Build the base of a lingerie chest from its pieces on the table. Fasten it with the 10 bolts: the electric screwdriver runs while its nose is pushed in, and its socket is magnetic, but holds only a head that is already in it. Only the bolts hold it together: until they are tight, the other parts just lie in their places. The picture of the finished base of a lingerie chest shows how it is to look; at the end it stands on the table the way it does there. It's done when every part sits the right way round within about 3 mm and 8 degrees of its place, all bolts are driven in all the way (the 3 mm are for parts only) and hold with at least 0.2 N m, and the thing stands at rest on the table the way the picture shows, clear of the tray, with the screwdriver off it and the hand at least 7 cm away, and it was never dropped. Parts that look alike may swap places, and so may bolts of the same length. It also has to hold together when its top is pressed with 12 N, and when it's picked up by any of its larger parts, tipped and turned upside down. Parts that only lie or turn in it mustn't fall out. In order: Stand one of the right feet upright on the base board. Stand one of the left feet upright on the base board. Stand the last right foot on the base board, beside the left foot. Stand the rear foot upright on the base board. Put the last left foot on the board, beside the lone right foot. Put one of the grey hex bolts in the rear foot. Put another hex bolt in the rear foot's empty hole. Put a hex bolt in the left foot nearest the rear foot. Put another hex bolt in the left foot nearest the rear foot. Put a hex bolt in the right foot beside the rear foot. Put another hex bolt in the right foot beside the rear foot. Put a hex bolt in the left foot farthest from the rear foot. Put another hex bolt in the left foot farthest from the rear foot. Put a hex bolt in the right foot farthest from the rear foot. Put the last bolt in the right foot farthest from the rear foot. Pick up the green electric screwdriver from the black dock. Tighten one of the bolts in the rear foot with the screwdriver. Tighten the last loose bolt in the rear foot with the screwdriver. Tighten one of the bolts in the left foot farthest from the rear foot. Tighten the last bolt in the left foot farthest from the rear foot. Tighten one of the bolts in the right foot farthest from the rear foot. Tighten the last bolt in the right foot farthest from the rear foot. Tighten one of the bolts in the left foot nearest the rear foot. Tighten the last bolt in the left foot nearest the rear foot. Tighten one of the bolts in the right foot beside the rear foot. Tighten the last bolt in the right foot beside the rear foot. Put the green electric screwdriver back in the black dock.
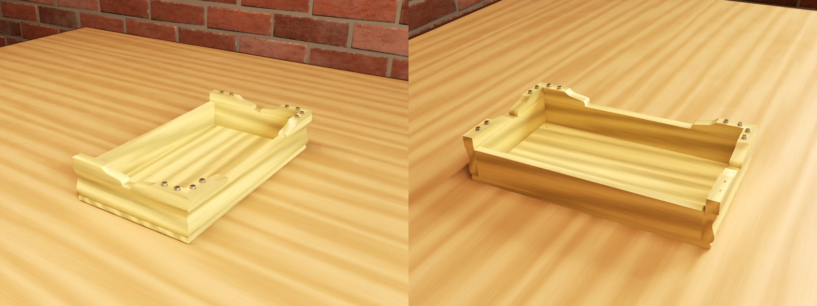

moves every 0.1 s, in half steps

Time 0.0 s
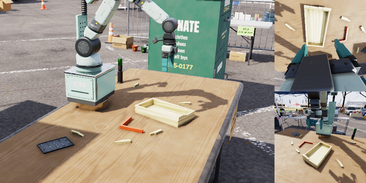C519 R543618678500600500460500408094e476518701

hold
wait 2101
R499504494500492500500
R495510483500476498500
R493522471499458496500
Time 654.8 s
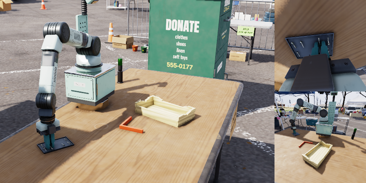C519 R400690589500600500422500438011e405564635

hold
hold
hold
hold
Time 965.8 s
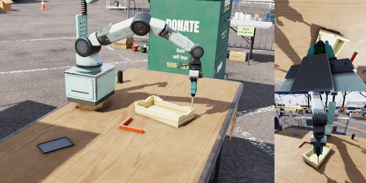C519 R580652681501600499476500403033e506558682

R496518503
hold
hold
hold
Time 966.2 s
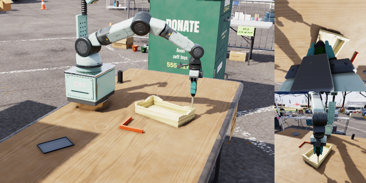C519 R580652681501600499474500403033e506558682

hold
hold
hold
hold
hold
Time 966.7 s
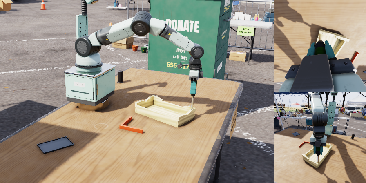C519 R580652681501600499474500403033e506558682

hold
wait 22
R498514502
R500508502498500500500
R503502508492500501500
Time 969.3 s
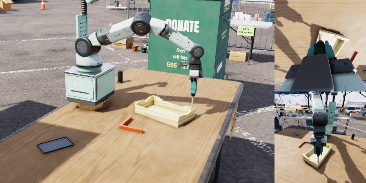C519 R580652681500600498474498403033e506558682

R504500514484500504500
R507504519479500505500
R505506521477500506500
R505508521475500506500
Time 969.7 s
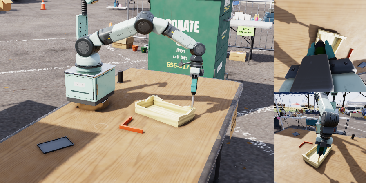C519 R582652685495598481475481405033e510559692

R503510522474500504500
R503512520474498504500
R503512518479500505500
R502510514484500504500
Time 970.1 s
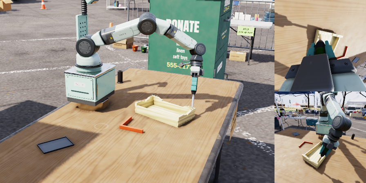C519 R582653689492593465476464410033e514562704

R499508508490500503500
R499502506494500503500
R501498504
R501494504
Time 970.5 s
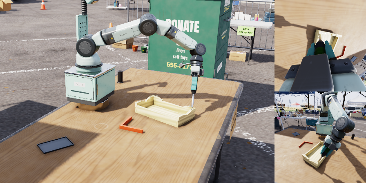C519 R583653691490591460477459412033e516563707

R501490506
R500472500508500497500
R494444489519500495500
R486440476535500491500
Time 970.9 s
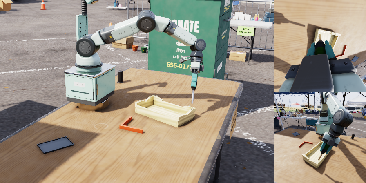C519 R582645689493595470476469408033e513558704

R481460469547500489500
R483492468545500489500
R488520474535500491500
R494528487519500495500
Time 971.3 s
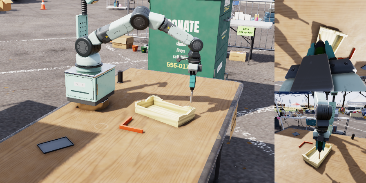C519 R579645683500600498474498403033e505552686

R497516492508500499500e496512474
hold
hold
hold
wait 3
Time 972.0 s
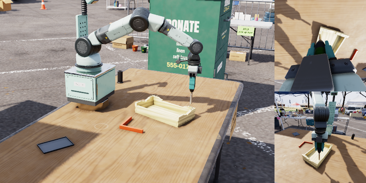C519 R578647683500600500475500403033e504553683

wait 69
R496500503
R492504503
R494506501
R496504499
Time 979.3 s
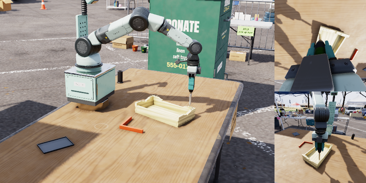C519 R577648683500600500475500403033e504553683

R498504500
R498504500
hold
R500502500
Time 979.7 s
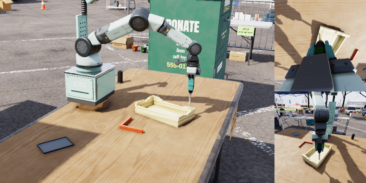C519 R577649684500600500475500403033e504553683

hold
hold
R500500502
R500502502
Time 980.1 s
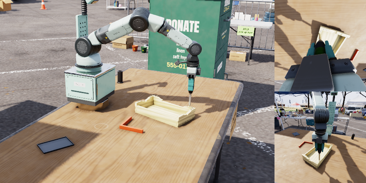C519 R577649684500600500475500403033e504553683

R500502500
hold
R500502500
R500504500
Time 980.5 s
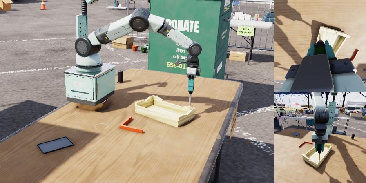C519 R577650684500600500475500403033e504554683

hold
R500498500
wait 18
R500500500
hold
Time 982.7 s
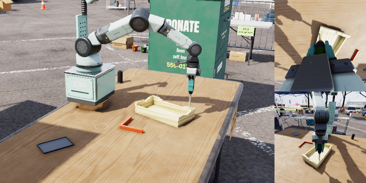C519 R577650684500600500475500403033e504554683

R500504500
R500506500
R498508500
R498508500
R498510500
hold
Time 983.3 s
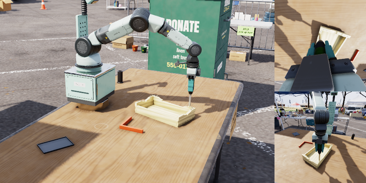C519 R577650684501600500475500403033e504554683

hold
hold
hold
hold
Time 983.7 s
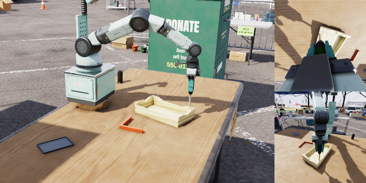C519 R577650684501600500475500403033e504554683

R498508500
hold
R498508500
hold
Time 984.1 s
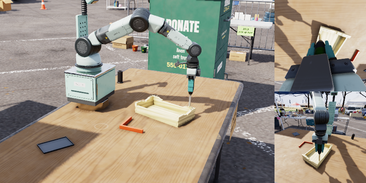C519 R577651684501600500475500403033e504554683

hold
R498508502
hold
R498508502
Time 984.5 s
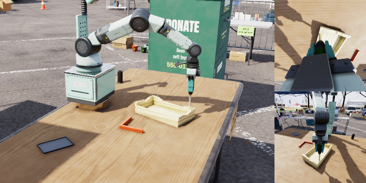C519 R577651684501600499475499403033e504554683

R498510500
hold
hold
hold
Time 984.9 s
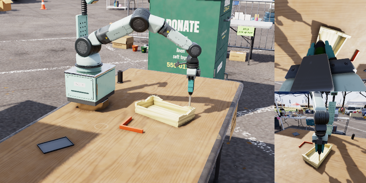C519 R577651684501600499475500403033e505554683

hold
R500508500
hold
hold
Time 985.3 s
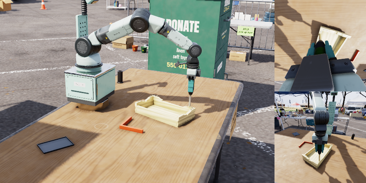C519 R577651684500600500475500403033e505554683

hold
R498510500
hold
hold
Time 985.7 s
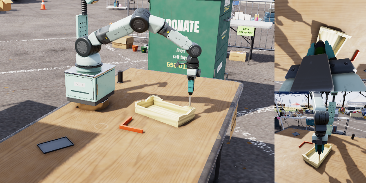C519 R577651684500600500475500403033e505555683

hold
R500510500
R500512500
R498512500
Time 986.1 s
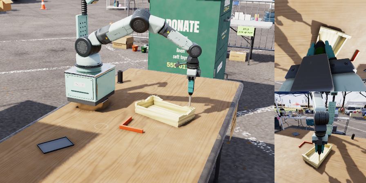C519 R577652684500600500475500403033e505555683

R498512500
R498512502
R498512502
R496514501
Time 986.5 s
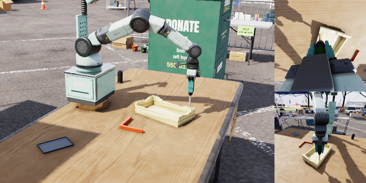C519 R577652684500600499474499403033e505555683

R496514501
R496516501
hold
R498518500
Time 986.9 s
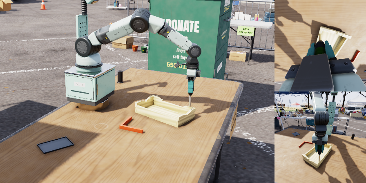C519 R577652684501600499475500403033e505555683

hold
R496518503
hold
hold
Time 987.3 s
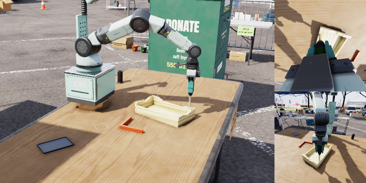C519 R577652684501600499474499403033e505555683

hold
hold
hold
R498518500
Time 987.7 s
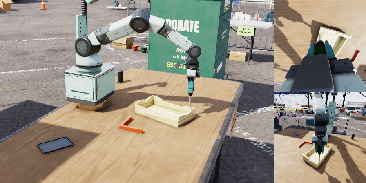C519 R577652684501600499474499403033e505555683

hold
hold
hold
hold
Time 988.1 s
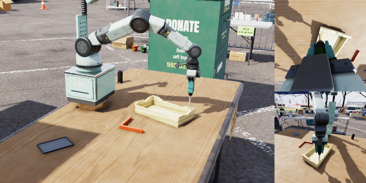C519 R577652684500600500475500403033e505555683

hold
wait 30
R498512502
R501504504498500500500
R501502508490500502500
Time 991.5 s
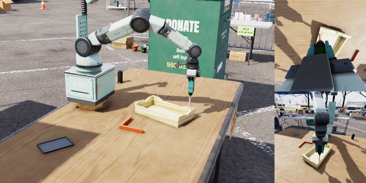C519 R577652684500600498474498403033e505555683

R504502514482500503500
R505504517479500505500
R505506521475500506500
R506508523473500506500
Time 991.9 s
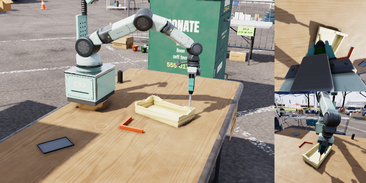C519 R578652688495598480475479405033e509555694

R505510521475500506500
R503512520477498506500
R502510516479498505500
R502508512484500504500
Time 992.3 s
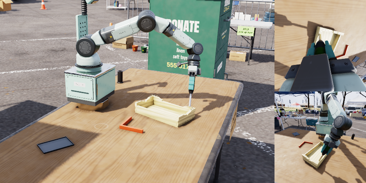C519 R579653692491593463477462410033e513558706

R501506506490500502500
R501502504496500501500
R500498502
R501492504
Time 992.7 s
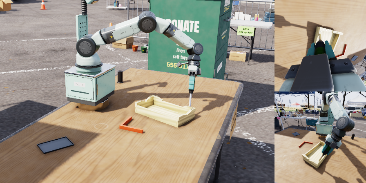C519 R580653693491591460477459412033e514560708

R501488506
R480480517504500499500
R452474532512500498500
R434476542517500495500
